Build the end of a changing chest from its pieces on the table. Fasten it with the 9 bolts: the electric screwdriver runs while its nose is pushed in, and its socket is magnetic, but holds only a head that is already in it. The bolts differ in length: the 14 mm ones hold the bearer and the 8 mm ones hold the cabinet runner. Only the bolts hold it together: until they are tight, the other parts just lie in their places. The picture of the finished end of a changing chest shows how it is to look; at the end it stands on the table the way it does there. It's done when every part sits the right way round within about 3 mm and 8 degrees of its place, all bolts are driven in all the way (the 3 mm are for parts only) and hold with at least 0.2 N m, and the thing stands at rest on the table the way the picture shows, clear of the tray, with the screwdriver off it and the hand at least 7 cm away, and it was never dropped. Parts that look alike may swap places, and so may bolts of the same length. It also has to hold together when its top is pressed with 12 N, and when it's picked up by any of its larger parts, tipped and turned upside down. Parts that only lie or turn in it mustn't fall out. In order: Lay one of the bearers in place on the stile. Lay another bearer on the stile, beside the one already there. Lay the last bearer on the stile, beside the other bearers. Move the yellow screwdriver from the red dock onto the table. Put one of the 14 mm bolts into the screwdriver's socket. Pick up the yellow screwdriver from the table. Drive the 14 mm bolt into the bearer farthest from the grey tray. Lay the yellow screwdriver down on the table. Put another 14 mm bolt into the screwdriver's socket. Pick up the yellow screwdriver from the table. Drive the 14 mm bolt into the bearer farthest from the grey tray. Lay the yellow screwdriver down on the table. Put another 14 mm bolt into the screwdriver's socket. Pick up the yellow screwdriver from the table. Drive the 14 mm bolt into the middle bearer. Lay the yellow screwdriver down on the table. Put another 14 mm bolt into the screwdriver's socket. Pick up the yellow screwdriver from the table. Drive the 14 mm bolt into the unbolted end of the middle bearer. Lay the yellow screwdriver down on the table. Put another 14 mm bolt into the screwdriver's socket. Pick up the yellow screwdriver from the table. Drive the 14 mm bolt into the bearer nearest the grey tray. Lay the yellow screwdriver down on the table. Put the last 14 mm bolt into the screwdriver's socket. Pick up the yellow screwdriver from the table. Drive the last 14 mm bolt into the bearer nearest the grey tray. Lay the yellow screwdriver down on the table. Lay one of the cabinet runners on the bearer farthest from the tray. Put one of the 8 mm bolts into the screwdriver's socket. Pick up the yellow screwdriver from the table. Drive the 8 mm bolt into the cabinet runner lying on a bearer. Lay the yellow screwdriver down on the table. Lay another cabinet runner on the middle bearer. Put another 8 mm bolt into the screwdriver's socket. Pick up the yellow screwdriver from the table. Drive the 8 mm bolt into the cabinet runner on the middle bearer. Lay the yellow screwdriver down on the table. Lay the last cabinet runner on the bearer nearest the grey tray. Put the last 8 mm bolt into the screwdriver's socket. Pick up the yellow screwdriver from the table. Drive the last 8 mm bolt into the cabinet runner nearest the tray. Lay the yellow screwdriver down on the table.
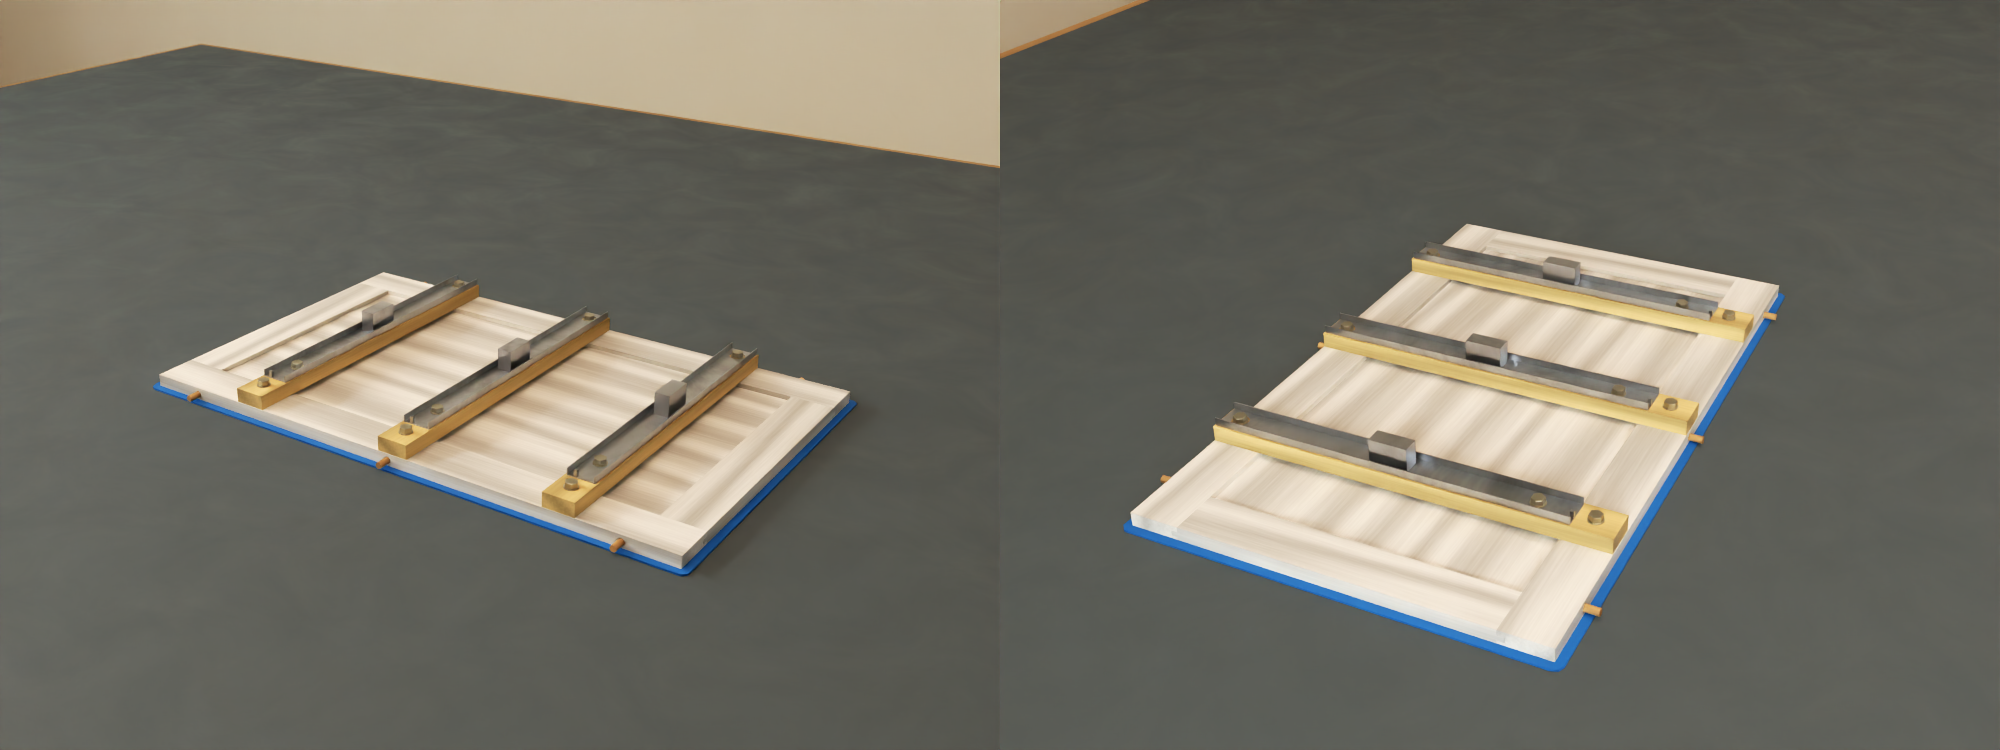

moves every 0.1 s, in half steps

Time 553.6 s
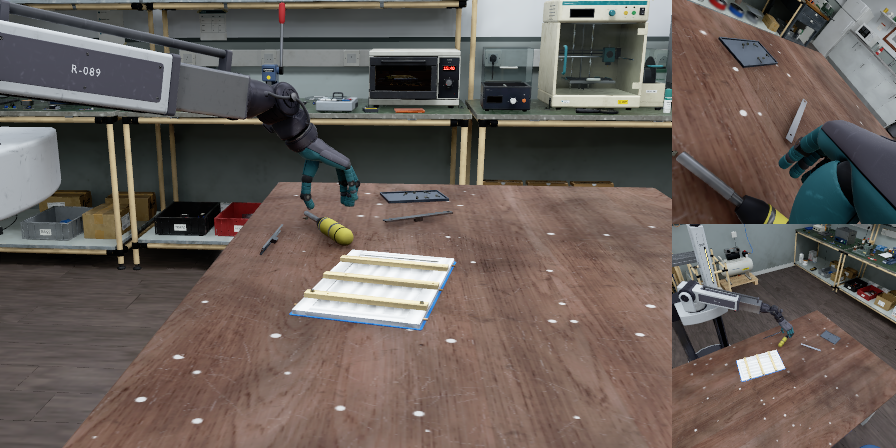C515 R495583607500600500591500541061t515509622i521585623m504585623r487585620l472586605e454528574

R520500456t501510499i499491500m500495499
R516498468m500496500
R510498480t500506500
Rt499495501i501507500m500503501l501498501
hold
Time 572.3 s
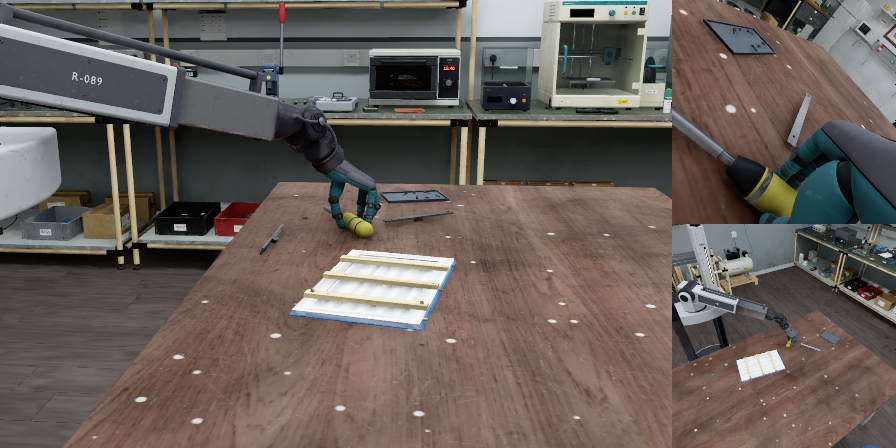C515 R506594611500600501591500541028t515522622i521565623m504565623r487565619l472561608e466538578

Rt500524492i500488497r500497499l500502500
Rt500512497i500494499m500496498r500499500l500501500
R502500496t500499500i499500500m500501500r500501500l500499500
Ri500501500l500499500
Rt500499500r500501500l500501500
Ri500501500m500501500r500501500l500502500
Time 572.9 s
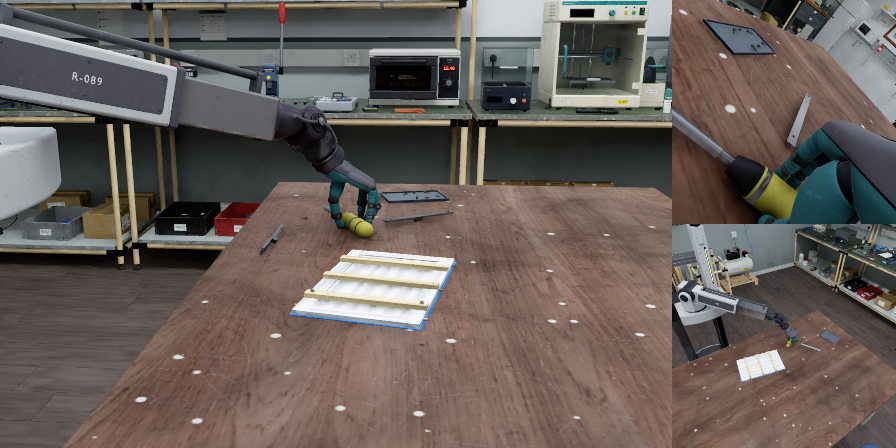C515 R507594611500600501591500541032t515520623i521567623m504567623r487566619l472562608e466538578

Rt500499500i500502500m500502500r500502500l499504500
Rt499496500i500506500m500506500r500506500l501503500
Rt500495499i500510499m500508499r500508500l500510500
Rt500498500i500507500m500506500r500507500l500510499
Rt500502500l500511499
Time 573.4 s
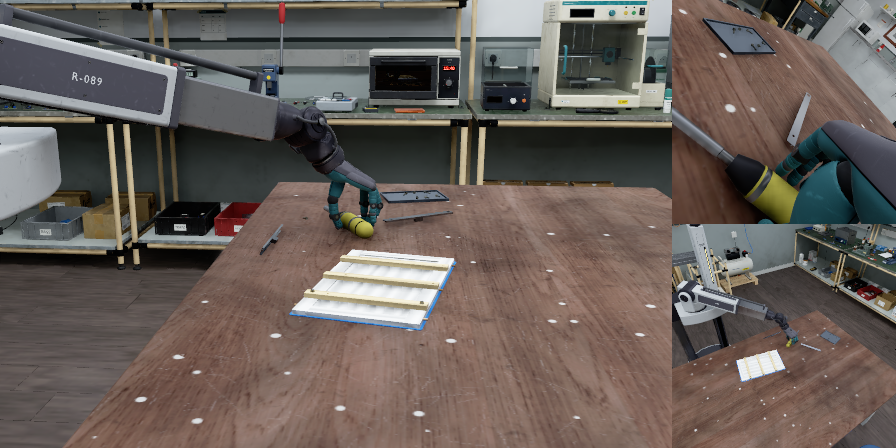C515 R507594611500600501591500540044t515516622i521576624m504575623r487575620l472573608e466538578

Rt500504500i500500499
Ri500499499l501503500
Rt500499500i500502500m500503500r500503500l500504499
Rt500495500i500506500m500507500r500506500l500506499
Rt500493500i500507500m500508500r500508500l500507498
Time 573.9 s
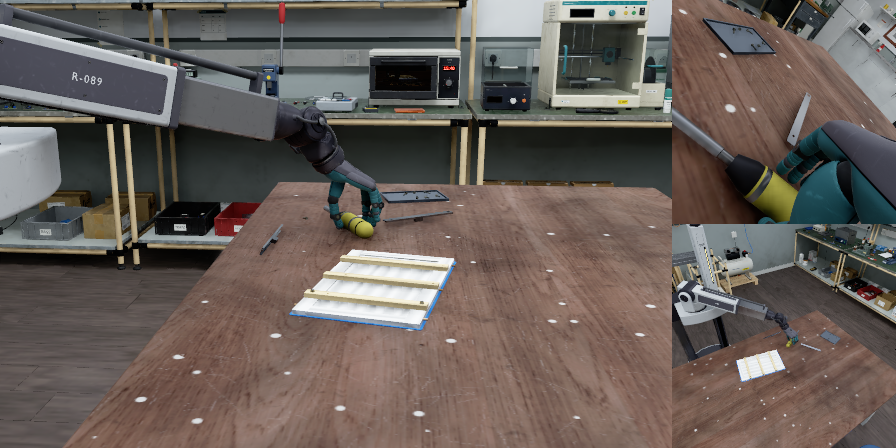C515 R507594611500600501591500540045t515518622i521578623m504578623r487578620l472580607e466538578

Rl500505499
Ri500503500r500503500
hold
R501496498
R501490498
R500482500
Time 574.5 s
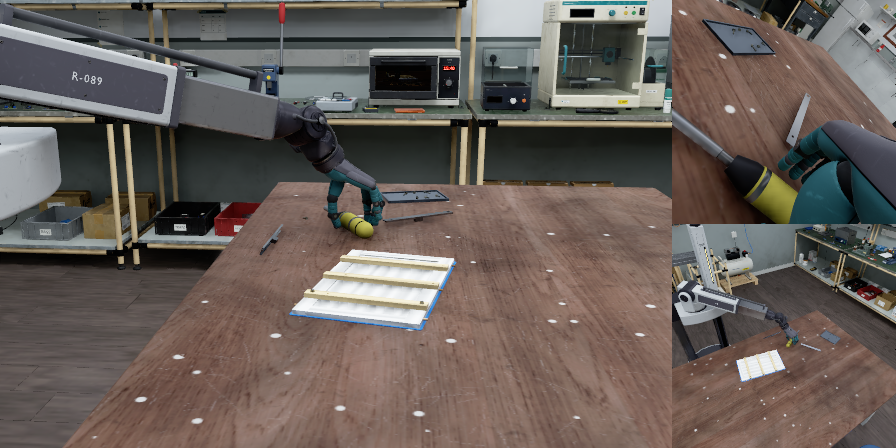C515 R506593611500600501591500540056t515512622i521583623m504583623r487584620l472585606e466537578

R501472498
R501464498498500499500
R501460498498502499500
R502466501497502501500
R503476499
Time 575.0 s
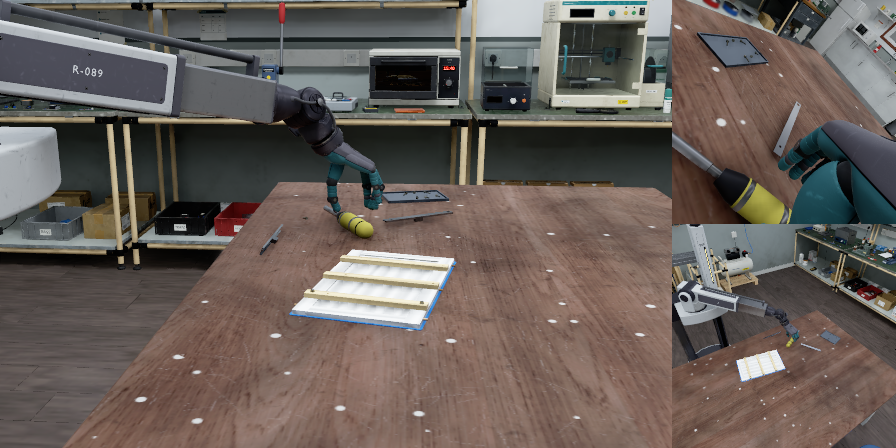C515 R506585611500600501592500540056t515512622i521583623m504583623r487584620l472585606e465530579

R503486499
R501494498
hold
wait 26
R501498498
R501492498
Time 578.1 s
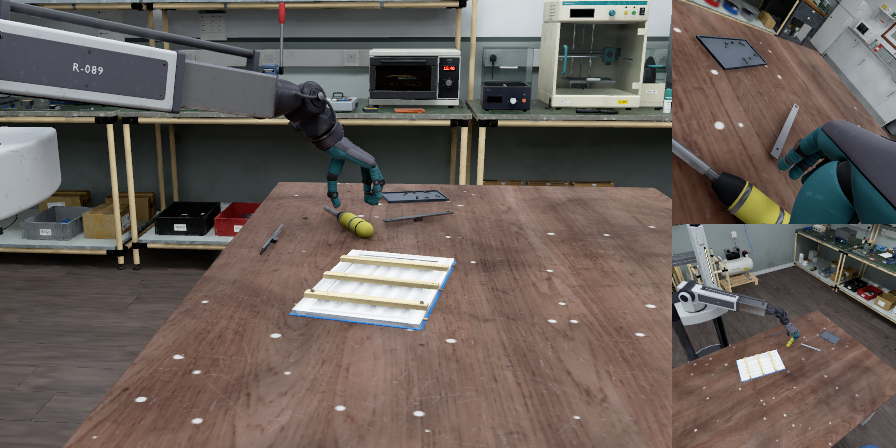C515 R506583611500600500592500540056t515512622i521583623m504583623r487584620l472585606e465528579

R501482498
R504474497
R504472497
R501478498
R501484498
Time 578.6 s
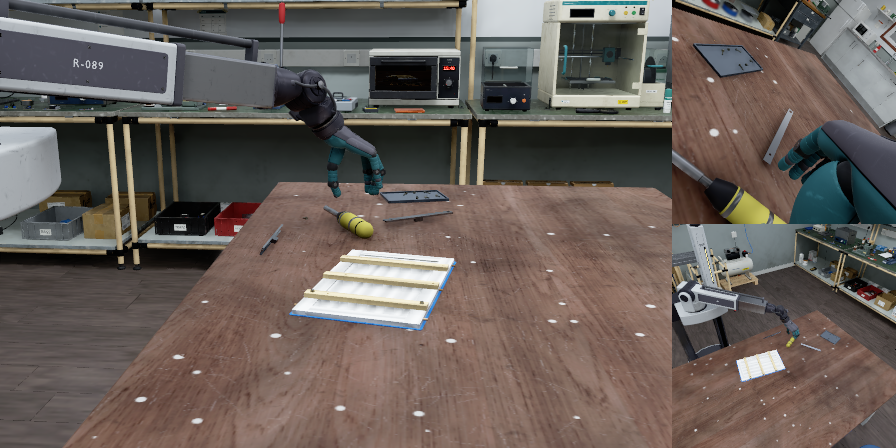C515 R507577611500600500592500540056t515512622i521583623m504583623r487584620l472585606e465523579

hold
hold
hold
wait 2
B503502500
B512508500
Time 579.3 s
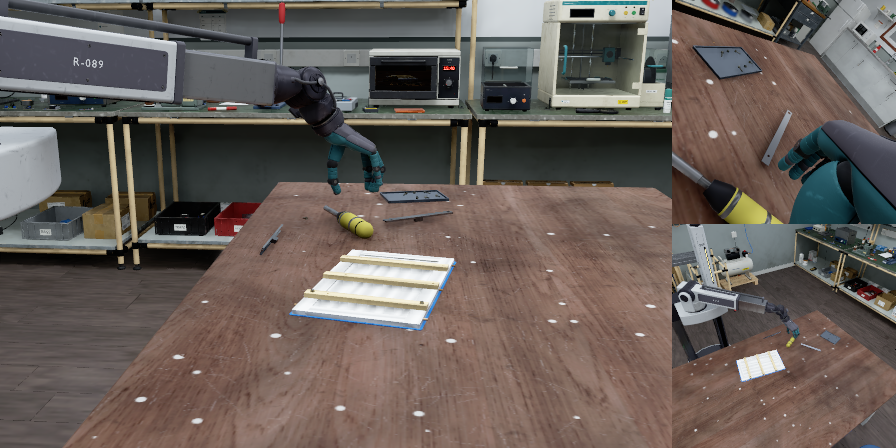C515 R507576611500600500592500540056t515512622i521583623m504583623r487584620l472585606e466522579

B523515500
B528519500
B522515500
hold
hold
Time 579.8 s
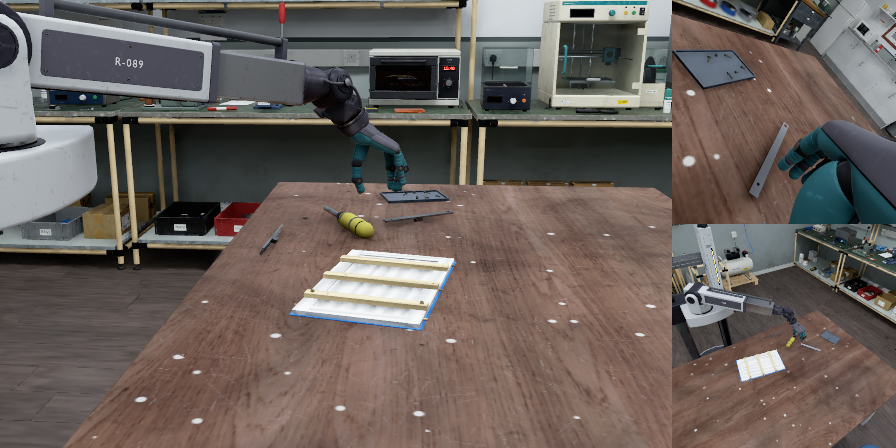C515 R519577617499600499592501540056t515512622i521583623m504583623r487584620l472585606e477522585

R494492495501502498500
hold
hold
hold
hold
hold
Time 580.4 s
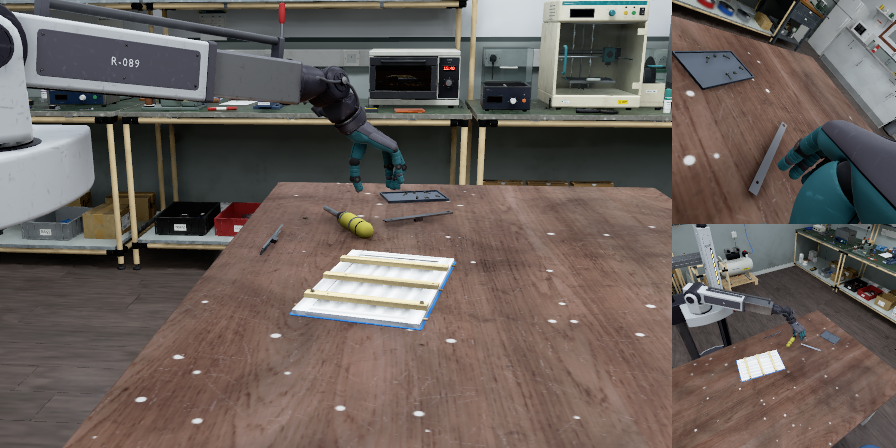C515 R518576617500600500592500539056t515512622i521583623m504583623r487584620l472585606e476522585

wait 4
Rt500497500i499503499m500496499r500499500
Rt500491501i498510499m500485496r500489499l500495501
Rt500483501i496516497m501468483r501470488l503475499
Rt500481500i495517496m502460470r503454468l507458486
Rt500486499m502469470r504460462l508456469
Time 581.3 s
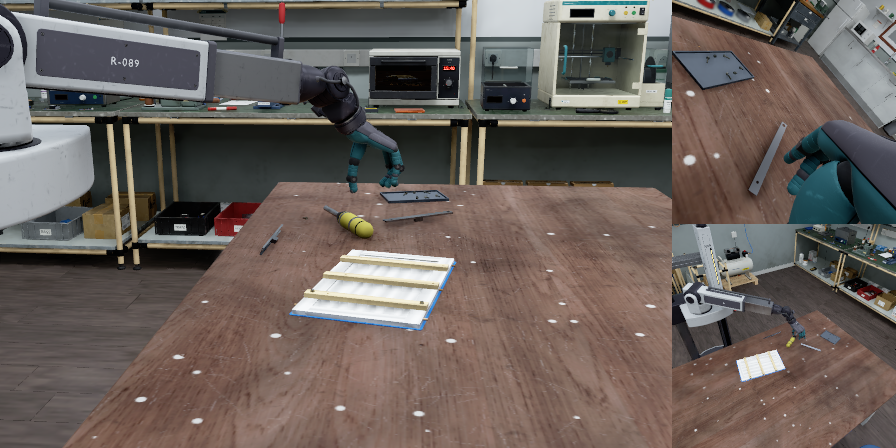C515 R518576617500600500592500539063t515497623i517598620m505553608r488554609l477562605e476522585

Rr502477471l505471470
Rm501495490r501493486l503490481
Rm500498496r500499495l503498493
Rm500499498r501499498
Rl502499497
Rt500501500i500499500l502499495
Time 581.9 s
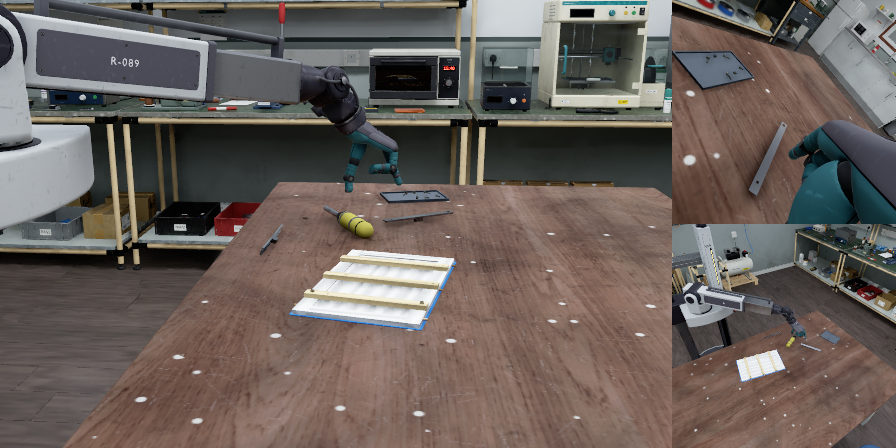C515 R518576617500600500592500539065t515490622i515603619m506536587r491531579l480533575e476522585

R493502501t500504500i500496501r500500499
R482504504497498501500t500508500i500493502
R463508510495494502500t500510500i500491503
R446512517494492504500t500510499i500490502
R436514519493492505500t500510495i500489495
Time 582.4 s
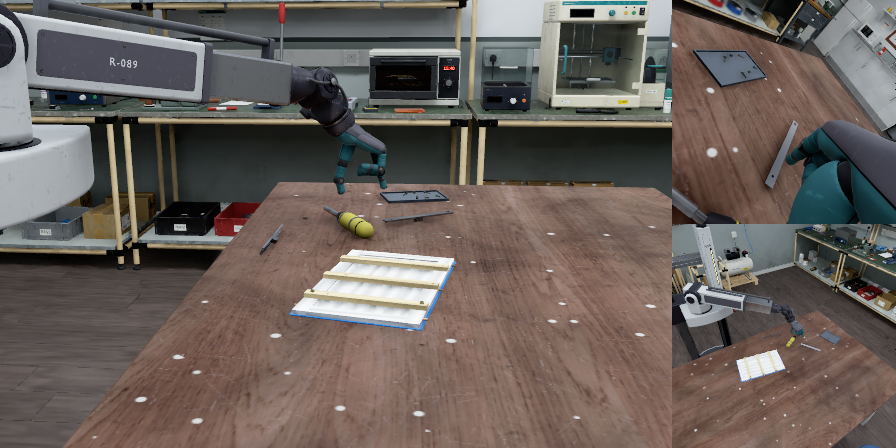C515 R510578619499600497591502542050t515500622i515594621m506536587r492531578l482532570e470523587

R432516519491492504500t500511488i500489489
R432516519491492504500t501510487i501490485
R431518521491492504500t501509489i501490488
R434520520491492504500t501509493i501490493
R439522518493492505500t501510495i501489497
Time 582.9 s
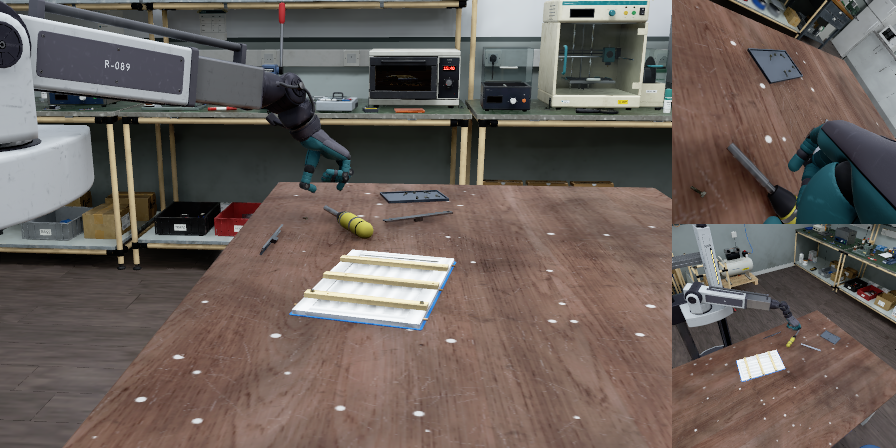C515 R491583625497599488587509548025t516516607i516577606m506536587r492531578l482532570e456526594

R457528514495494504500t501510497i501491499
R474534507496496503500t501511498i501490499
R490530502t501511499i501495500
R498522499i501495500
R501512498t500502500i500499500
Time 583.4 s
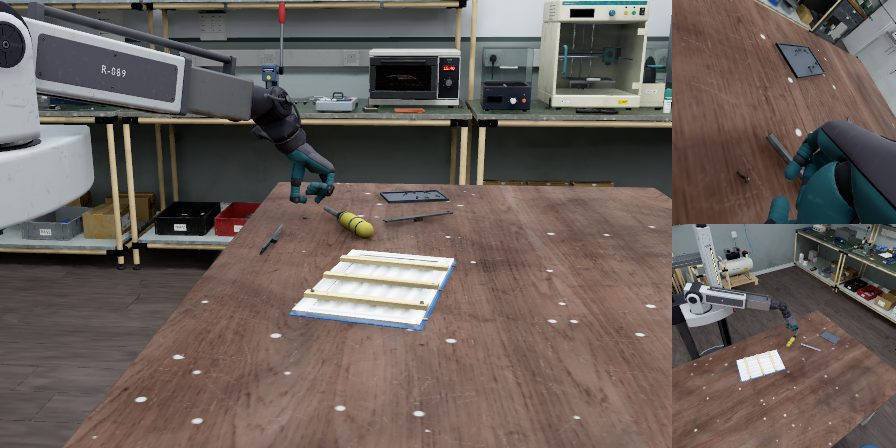C515 R485590627495599485586512550004t518532604i518565605m506536587r492531578l482532570e452532596

Rt500496499i501496498m500500499r500500499l501500499
Rt500499498i501493497m500498496r500499496l501499496
Rt500502498i501492497l502499496
Rt501504499i501493498m500498496r500499496l502499496
Rt500505499m500498496r500499496l502500496
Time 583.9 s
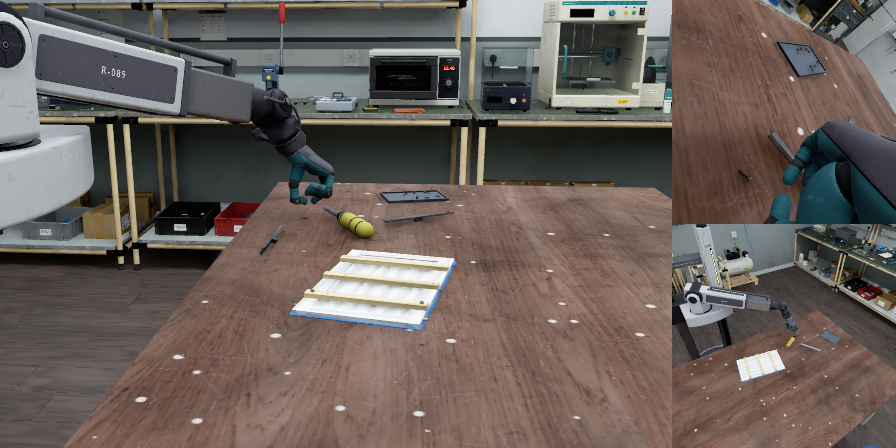C515 R484591627495599485586512550000t518533602i519557602m506534583r492530574l483531566e452532596

Rt500501502i499505503m500501503r499501503l500501502
Ri499506503m500503505r499501503l500500504
Rm500503505l500500504
Rr500501502l500501502
Rr500500501l500501502
R500500500m500500501
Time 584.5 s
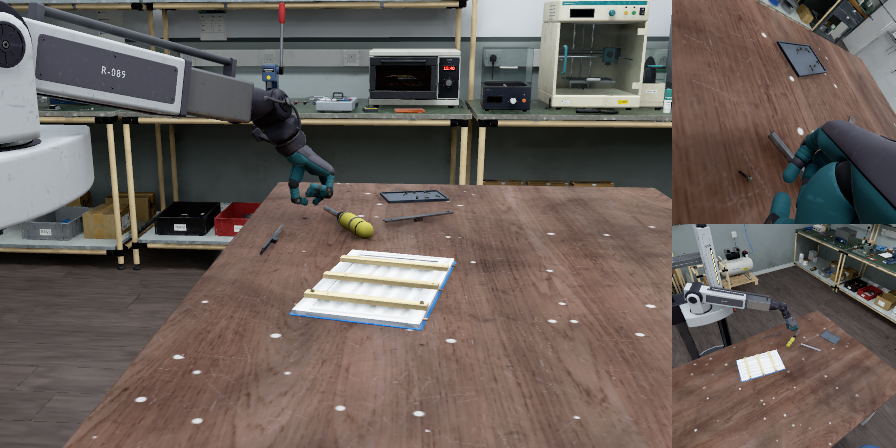C515 R484591627495599485586512550000t518534604i519561605m506536586r491531578l482532569e452532596

R498504504l500501502
R496508507500498500500
R493514514
R489520521500498500500
R491524522500496500500
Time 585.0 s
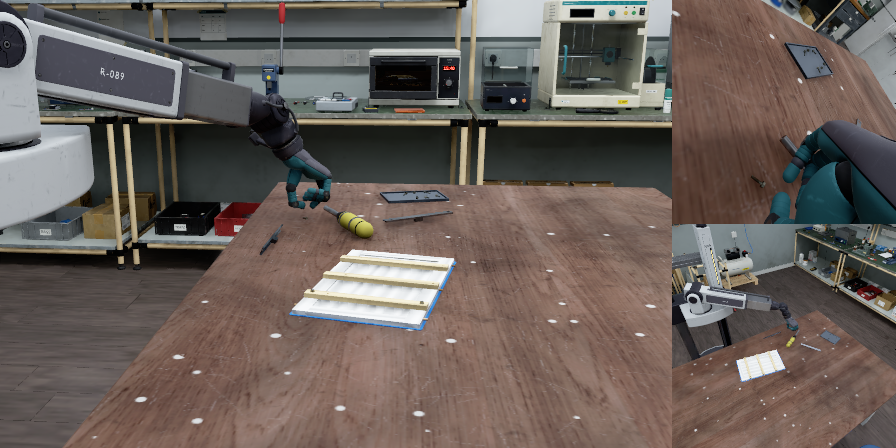C515 R483594630495599485585512551000t518534604i519561605m506536587r491531579l482532570e450535599

R493526519
R495522511
R498518504
R501512498
R503506499
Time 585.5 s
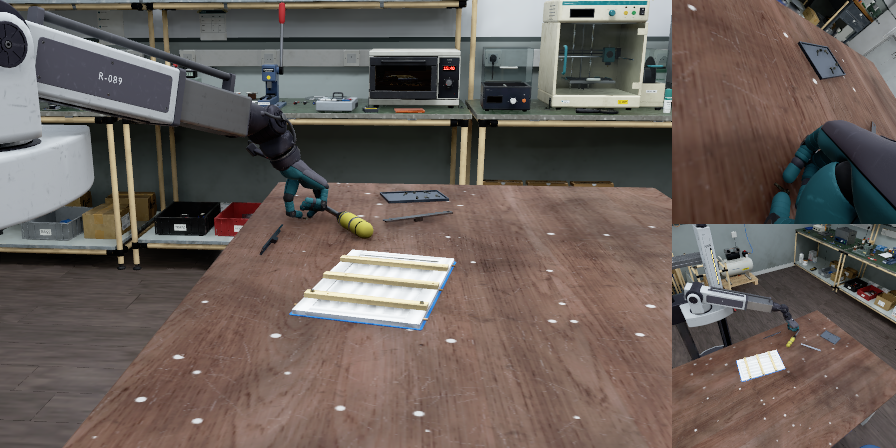C515 R481600633496599485584512553000t518534604i519561604m506536587r491531579l482532570e450540602

hold
R501502498
Ri499502501
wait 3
R502502496i499502502
hold
hold
Rt500502500i500500501
Rt500502499i500499500m500500499r500500499
Rt500505498i501496499m500499496r500499496l501499497
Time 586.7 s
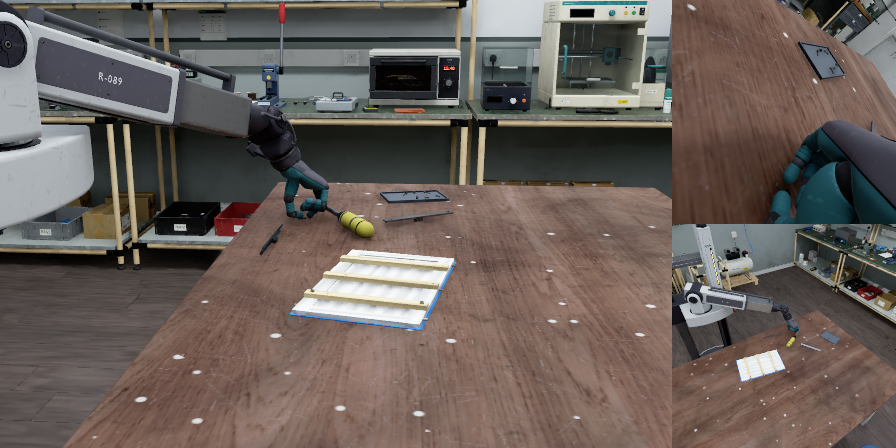C515 R481600633496599485584512553000t518535604i519560603m506536587r491531579l482532570e450540602

Rt500506497i501495498m500498496l501499496
R501502498t500506498i501495498m500498496r500499496l502499496
Rt500505498i500496498m500498496r500499496l502499496
Rt500502500i500498500m500498496r500499496l502500496
R501500498t500503499i500497499m500499496r500499496l501499496
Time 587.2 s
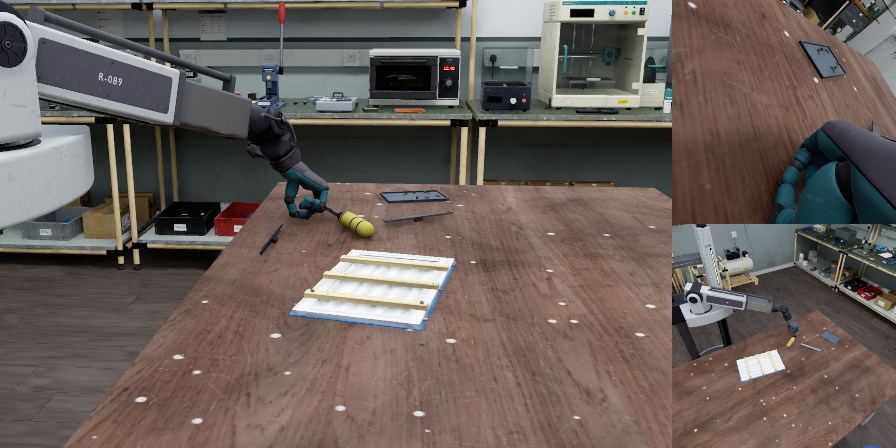C515 R481601633496599485584512553000t518542601i520555601m506533581r491530574l484531564e450540602

R501502498t501503499i501496499m500499496r500499496l501499496
R501504498t501504499i501496498m500499496r500499496l500499496
Rt501505498m500499496r500499496
Rm500499496r500499496
Rm500499496r500500496l500501499
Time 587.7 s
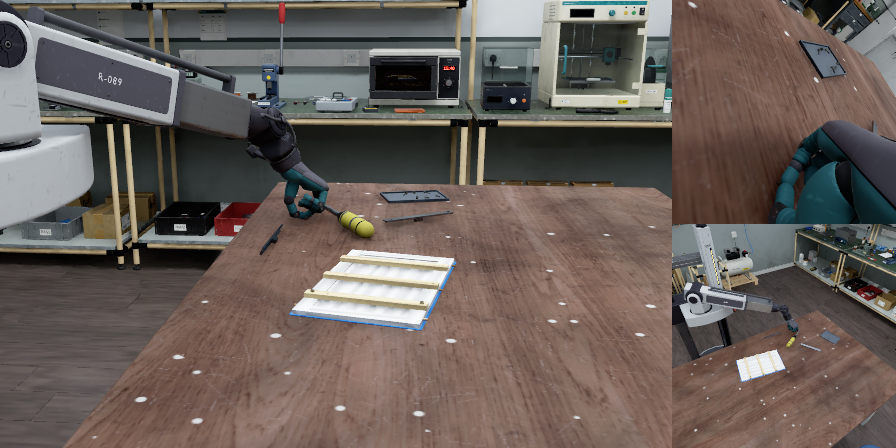C515 R481601633496599485584512553000t518542602i520554601m507532574r492528568l484530558e450541602

Rr500500496l500501499
Rm500500497
Rr500500497
Rm500501498r500500497
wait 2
R501496498t500504499i500497499
R501488498t500503499i500498499
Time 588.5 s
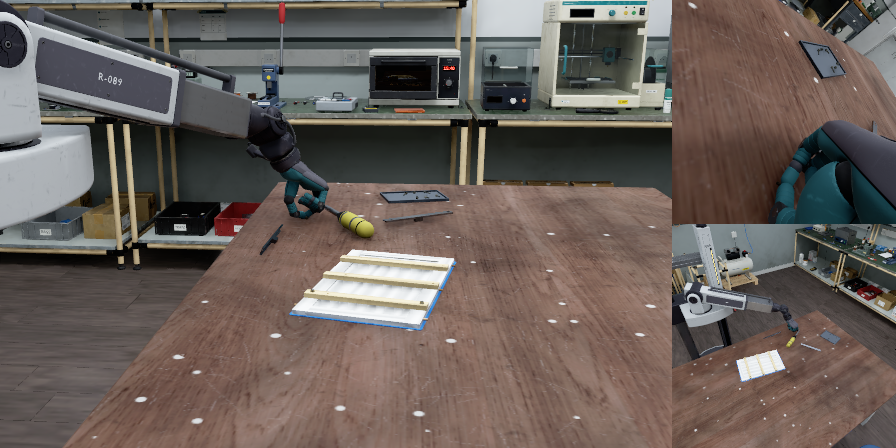C515 R481601633496599485584512553000t518543602i520554602m507532570r492528565l483531557e450540602

R501482498
R501480498r500501498
R501480498
R501482498m500500501
R503488499
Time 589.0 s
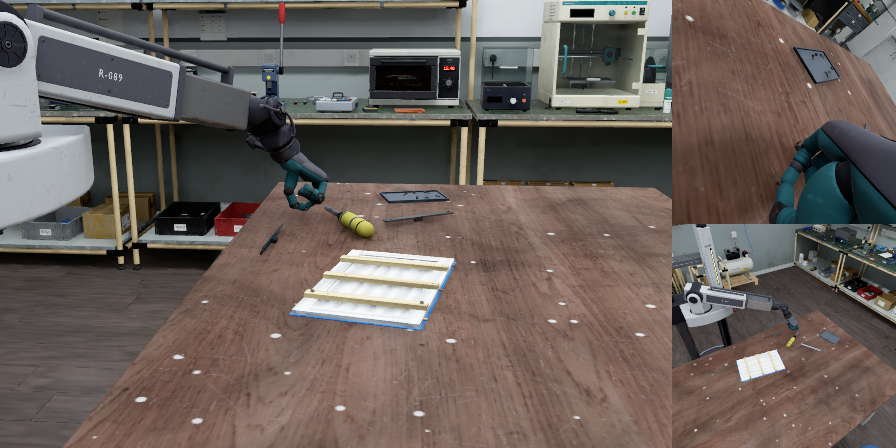C515 R481596633496599485584512553000t518543602i520554602m507532570r492529565l483531556e449536602

Rl501500502
Ri500498499m500500501
Rr500500499
Rm500500501
Rl500500502
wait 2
R501496498
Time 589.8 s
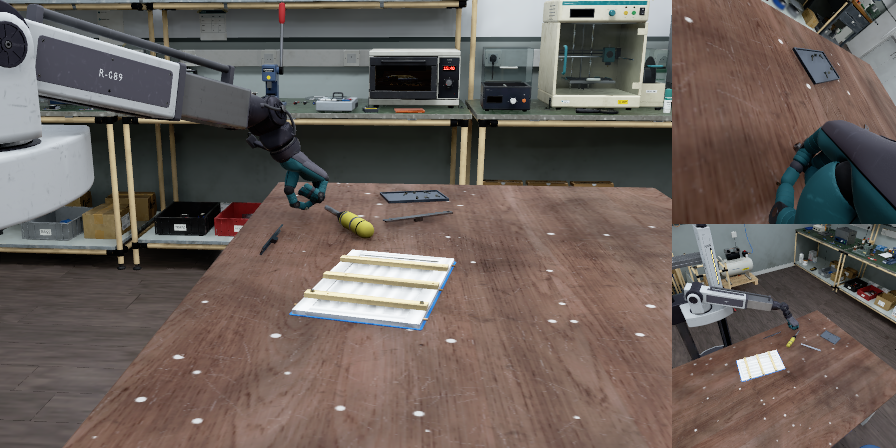C515 R481595633496599485584512553000t518543603i520554602m507532571r492529565l483531558e449536602

R502490496m500501501
R502482496
R505472498501500503500
R507472499501502507500
R512480499501504512500
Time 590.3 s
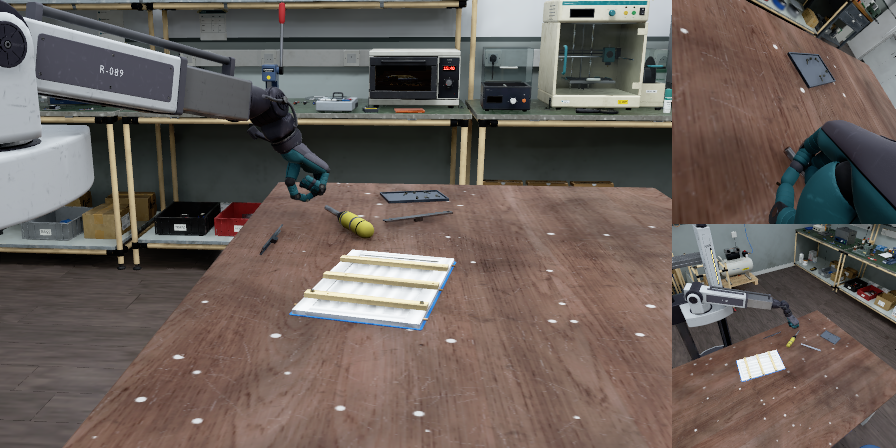C515 R482590633493599485584514552000t518543603i520554602m507533572r492529565l483531558e451531602

R515490501502506514500
R520496501503508515500
R521498499503508517500
R520500501503508517500
R521500502504508518500
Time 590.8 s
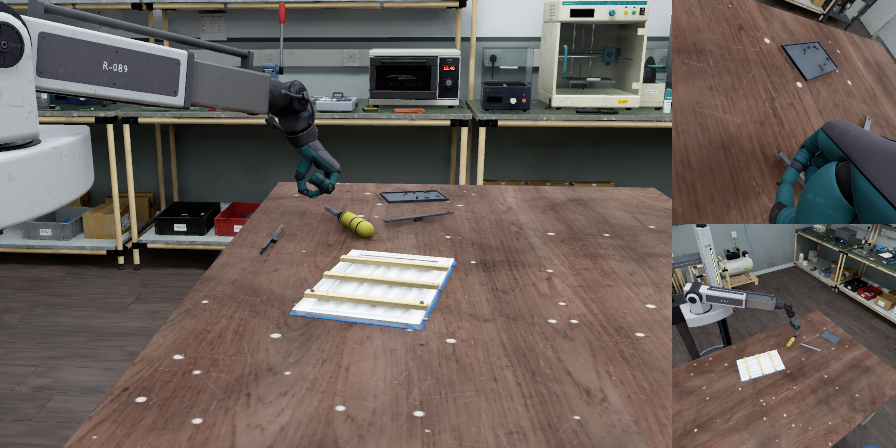C515 R486589634478597488585525547000t518543603i520554602m507533572r492529565l483531558e461529603

R522500500504508518500
R521498499504508518500
R521498499505508516500
R520500501505508516500
R520500501504508518500
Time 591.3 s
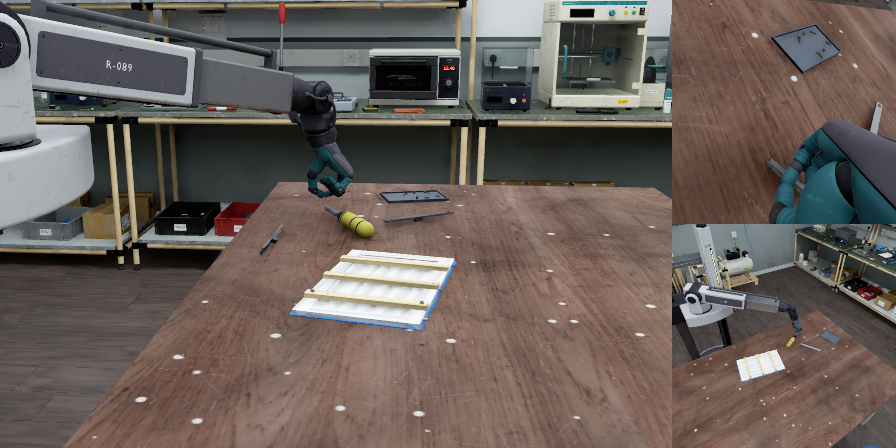C515 R490589635463593494583536542000t518543603i520554602m507533572r492529565l483531558e472529603

R521500499505508516500
R518504500504506513500
R514506498504506513500
R510506498
R505506498503502504500
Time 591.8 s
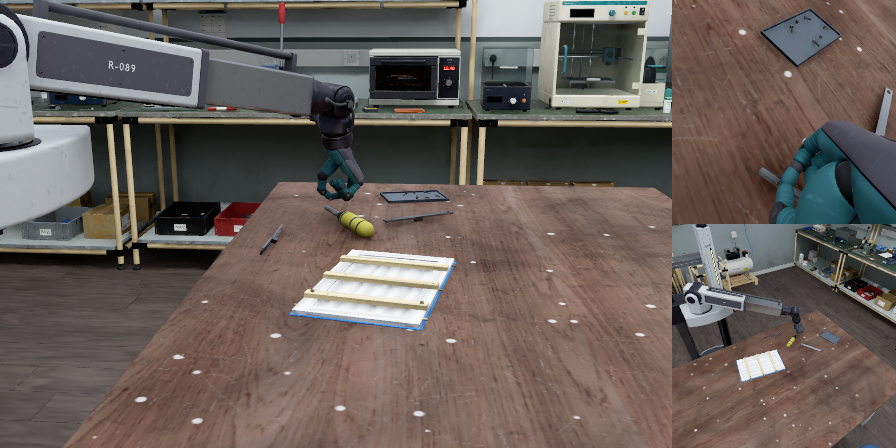C515 R494590635452587499581545539000t518543603i520554602m507533572r492529565l483531558e480530602

hold
hold
hold
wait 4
R501500498499500502500
R501500503497500505500
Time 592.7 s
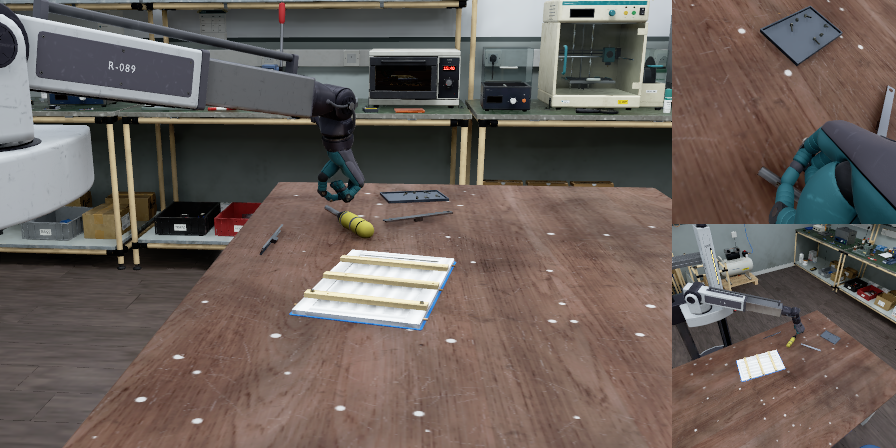C515 R494591635450587500580546538000t518543603i520554602m507533572r492529565l483531558e481531602

R500500509496500507500
R497502514495500511500
R494504520492500516500
R495504522493500519500
R495504522493500519500
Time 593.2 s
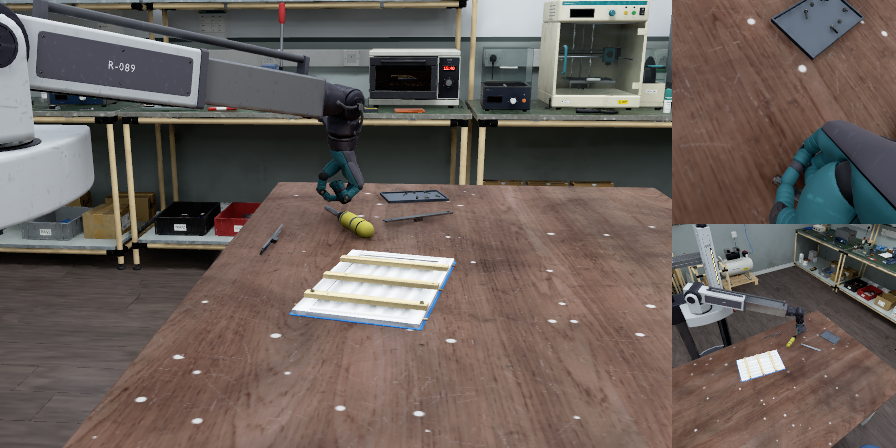C515 R492592640440580495574558535000t518543602i520554602m507533572r492529565l483531558e486531609

R494506520492500516500
R494506520493500514500
R495510515497500510500
R496516512
R498518504
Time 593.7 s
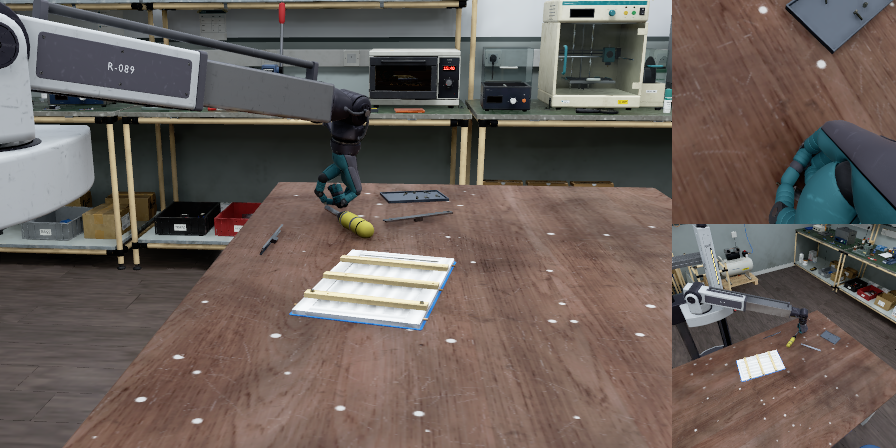C515 R490595645433574492568565533000t518543602i520554602m507533572r492529565l483531558e490535617

R501514498
R503508495
R503502495
hold
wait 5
R504500497t500505497i500496499m500500499
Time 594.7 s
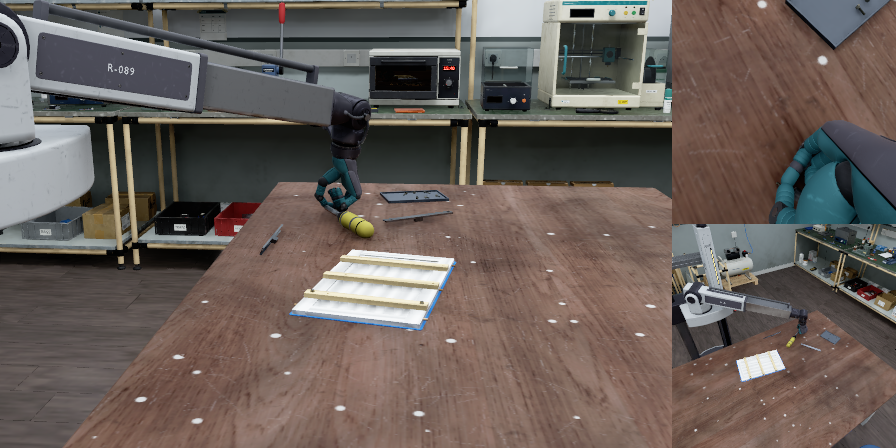C515 R490596644433574492568565533000t518543602i520554602m507533572r492529565l483531558e490536616

R505500496499498502500i501496498l501500500
Rm500500498
R502500496t501506496r500500498
R502498496
R503498495
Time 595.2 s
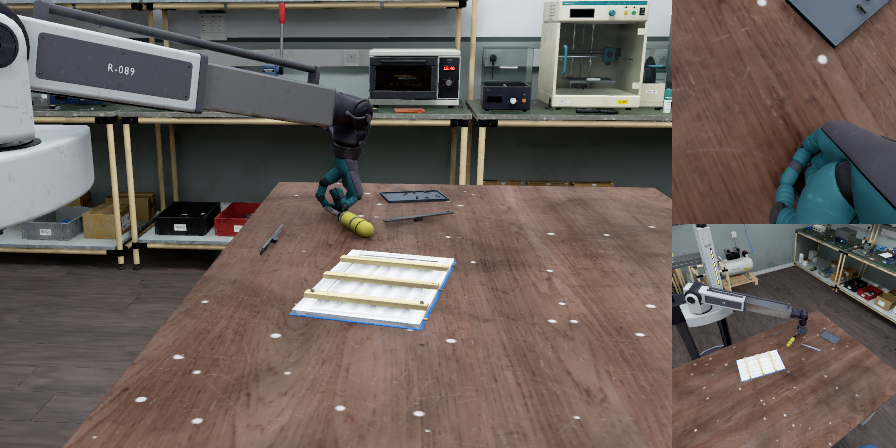C515 R491596644433574491568566533000t518543603i520554603m507533570r492529565l483531557e491537616

hold
R502498496
R501498498503500495500
R499498497506500488500
R499500497509500482500
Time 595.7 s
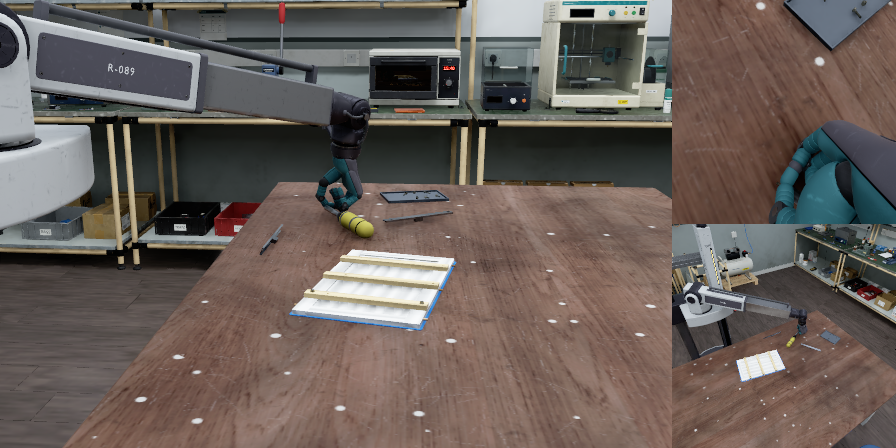C515 R491596643436576492570562534000t518543603i520554603m507533570r492529565l483531557e488536615

R499500497508500479500
R501500498508500479500
R503498499508500479500
R502498496509500482500
R499496497509500482500
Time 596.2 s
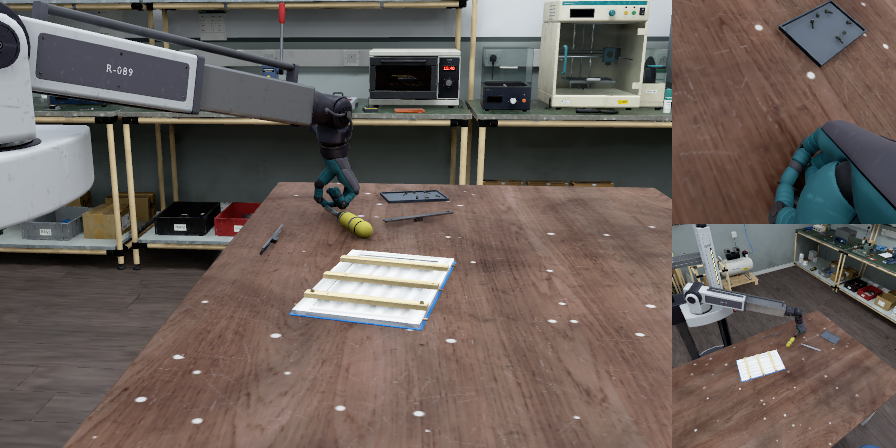C515 R491597643450586498579547538000t518543603i520554603m507533570r492529565l483531557e479536610

R497498496508500479500
R497500496508500479500
R500500496510500480500
R502502496510500480500
R502502496507502481500
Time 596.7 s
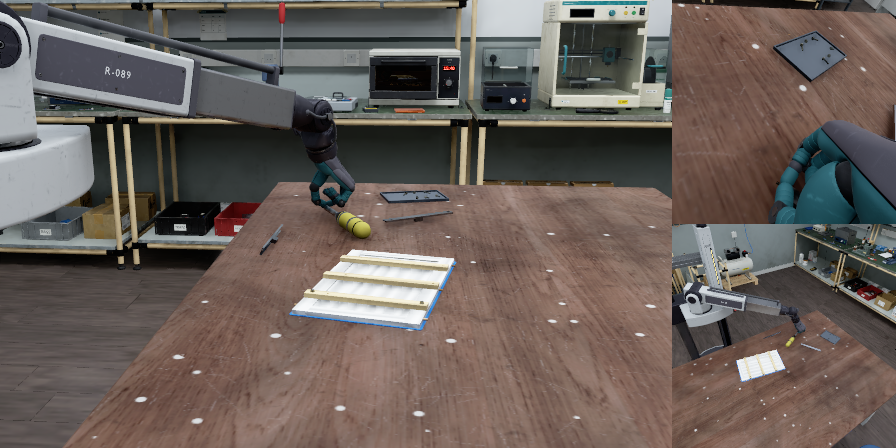C515 R491597643468594506587527542000t518543603i520554603m507533570r492529565l483531557e470537605

R502500496507502481500
R501498498510500480500
R501496498510500480500
R500498496507500481500
R498500495507500481500
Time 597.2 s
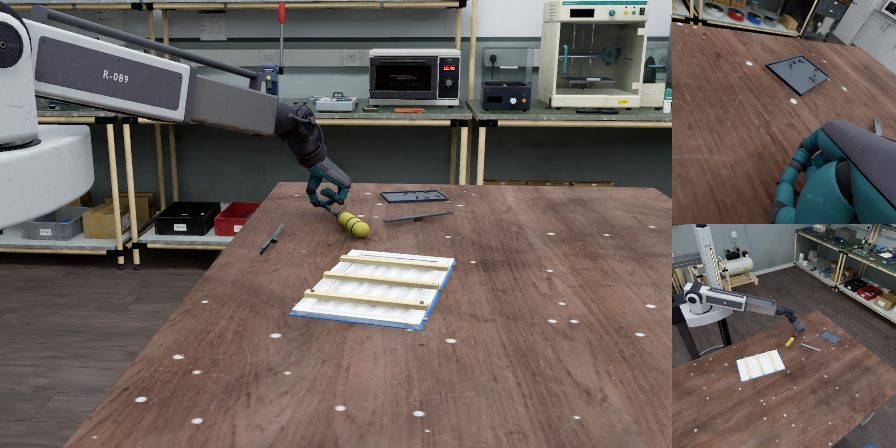C515 R492597643485598513590508542000t519543603i520554603m507533570r492529565l483531557e462539602

R499502497510500480500
R501502498510500480500
R501502498508500479500
R502500496508500479500
R502498496510500480500
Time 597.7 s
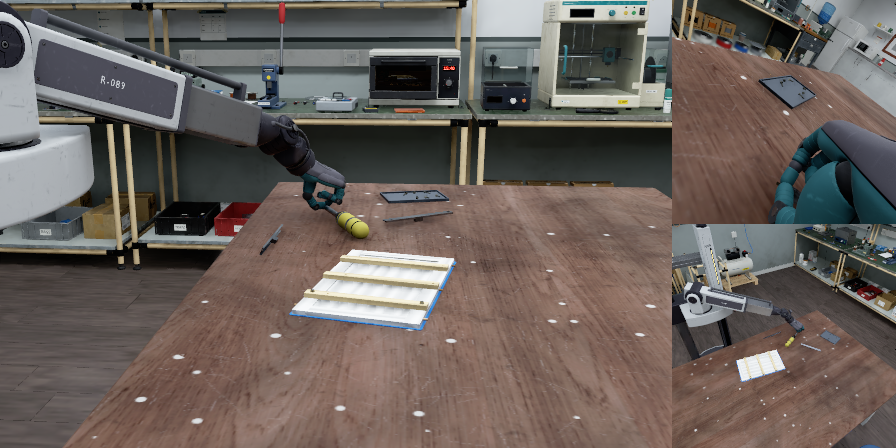C515 R492597643503598521590488543000t519543603i520554603m507533570r492529565l483531557e454544598

R502498496509500482500
R499500497507500481500
R497500496508500479500
R499500497510500480500
R502502496510500480500
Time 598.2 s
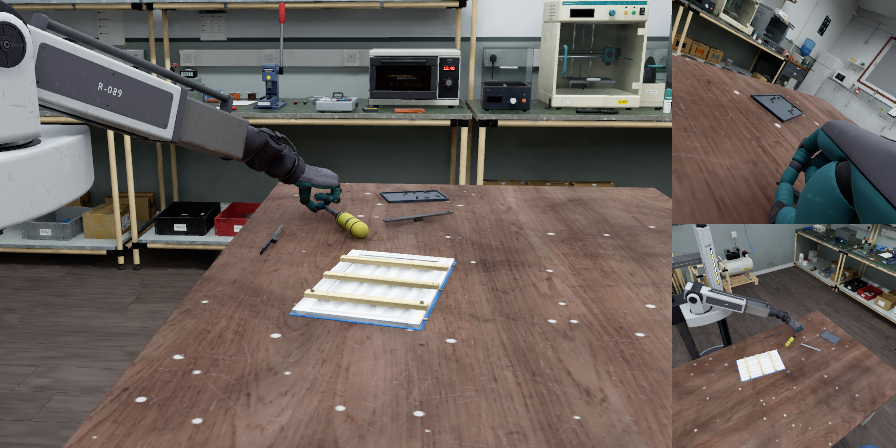C515 R492597643520594528586469541000t518543603i520554603m507533570r492529565l483531557e448550594

R504502497508500479500
R504500497507500481500
R502500496509500482500
R501498498510500480500
R499500497507500486500t499506495
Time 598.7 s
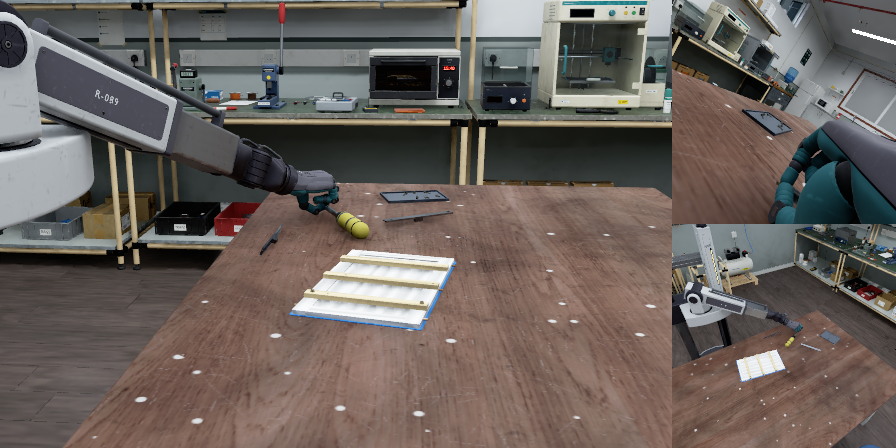C515 R493597644534587534580454539000t519543603i520554602m507533570r492529565l483531557e443557592

R499500497504500493500
hold
R504500497t500506495
hold
R504498497
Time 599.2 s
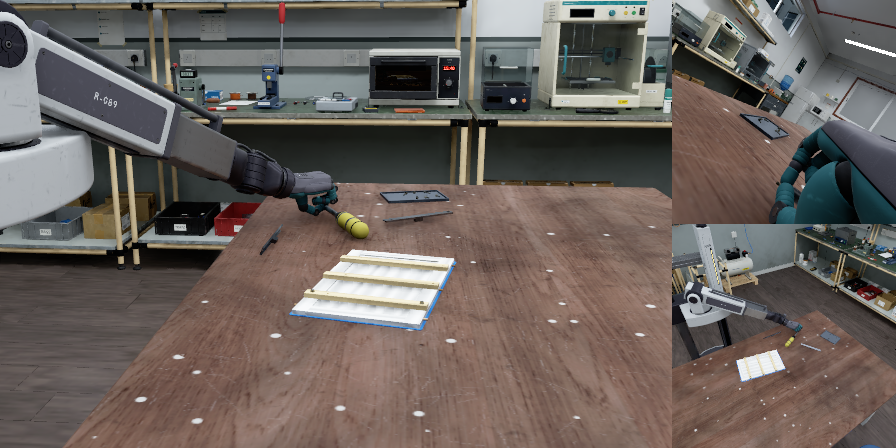C515 R493597644539585536577449538000t518543603i520554602m507533570r492529565l483531557e442559592

hold
hold
hold
Ri500497499
R500500500t500504496i500498499
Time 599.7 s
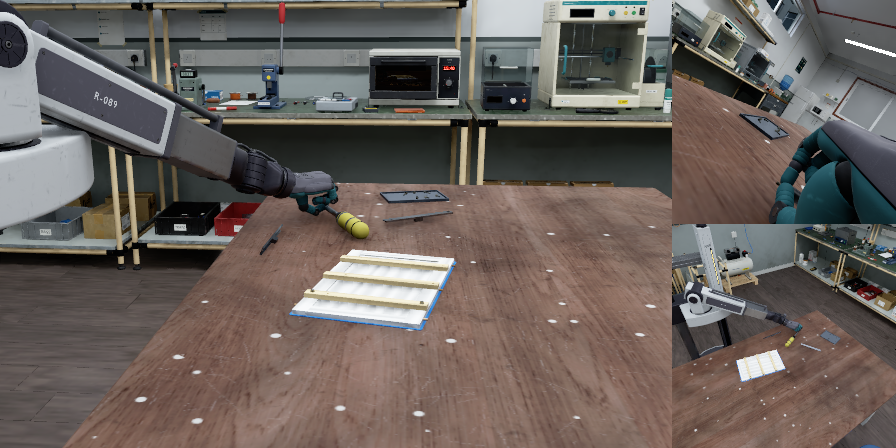C515 R493597644539585536577449537000t518543603i520554603m507533570r492529565l483531557e442559592

R500500504t500503497i500499500
R498498508t500502498m500500501l501500502
R496498512m500500503r499501500l501500503
R495498511t500502499m500500504r499501502l500500504
R495498509m500500505r499501503l500500504
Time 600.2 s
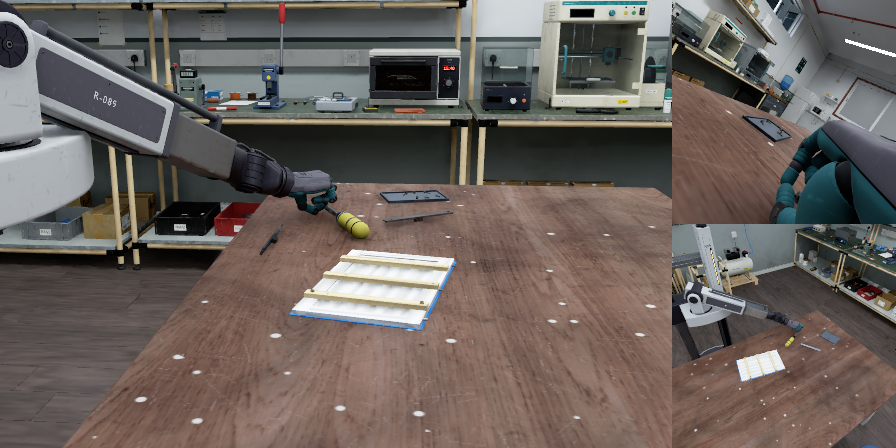C515 R492597646539585536577449537000t517543603i520554603m507533573r492529566l483531559e442559594

R497500510t500501499m500500504r500500503l500501504
R497500510t501500500i500499499m500501504r500500502l501501504
R497498505m500501503
R502498496r500500501l501500503
Rm500500502
